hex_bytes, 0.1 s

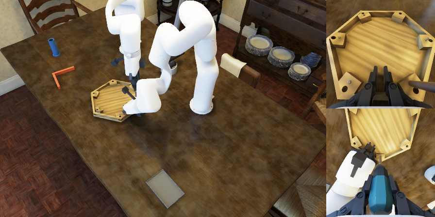R -135 879 928, 1 100 -1, 21 1 98, 33. L -184 1049 888, -54 67 51, 69 0 72, 13. Camera 1084, 0 77 64, 100 0 0

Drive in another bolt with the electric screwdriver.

7F87FE808800800800C60800800800800800800DB3
